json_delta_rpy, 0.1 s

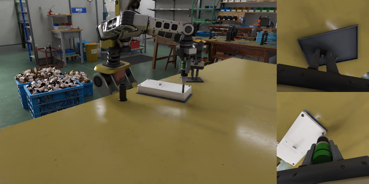R 566 -198 179, 1 1 -100, 87 -50 1, 36. L 491 204 15, 0 1 -100, -99 -11 0, 18. Base. Camera 976 -1280 490, -51 78 -36, 84 54 0

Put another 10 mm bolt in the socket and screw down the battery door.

{"right": {"grip": 0.24}, "left": {"position": {"x": -0.5, "y": 0.4, "z": 0.9}}}
